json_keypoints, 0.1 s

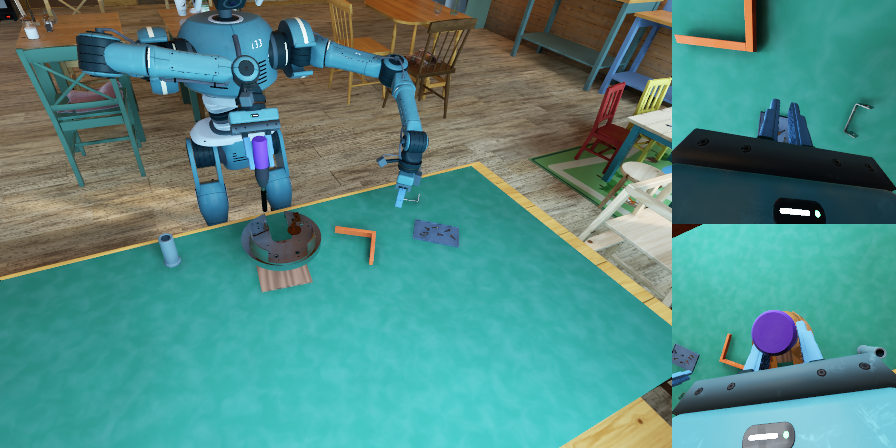R 531 -60 354, 58 -6 -81, -10 -100 0, 35. L 515 383 101, 4 -10 -99, -76 64 -9, 13. Base. Camera 1316 -269 876, -66 35 -66, 43 90 6
{"right": {"points": [461.7, -53.6, 451.8, 533.8, -33.3, 354.1, 528.4, -87.7, 354.1]}, "left": {"points": [509.5, 394.2, 220.8, 502.0, 393.3, 99.9, 527.4, 372.0, 103.1]}, "base": [0.0, 0.0, 0.000]}

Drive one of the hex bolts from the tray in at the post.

{"right": {"points": [461.2, -53.6, 453.2, 531.8, -50.2, 355.6, 529.7, -70.8, 355.6]}, "left": {"points": [509.2, 402.6, 222.0, 498.1, 412.0, 101.8, 522.0, 388.7, 102.4]}, "base": [0.0, 0.1, 0.000]}
